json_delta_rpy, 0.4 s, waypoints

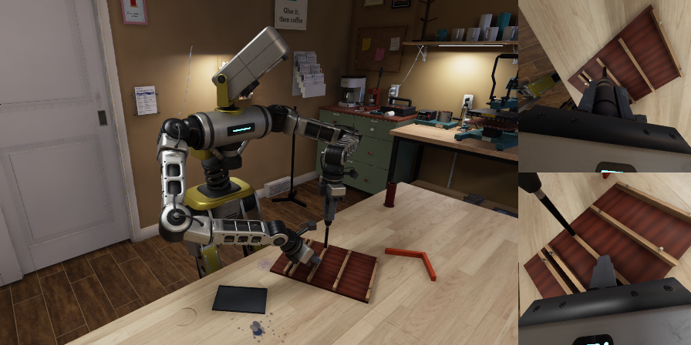R 433 54 35, 18 71 -68, 97 -23 1, 0. L 397 148 158, -1 0 -100, 87 -50 -1, 29. Base. Camera 981 -655 679, -71 60 -36, 64 77 0

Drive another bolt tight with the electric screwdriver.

{"right": {"position": {"x": -1.5, "y": -2.6, "z": -12.7}, "rotation": {"roll": -1.5, "pitch": 0.9, "yaw": 0.0}}, "left": {"position": {"x": 1.0, "y": 0.6, "z": -5.2}, "rotation": {"roll": -0.2, "pitch": -0.4, "yaw": 0.1}, "grip": 0.00}, "base": {"forward": 0.1, "left": 0.0, "turn_left": 0.0}}
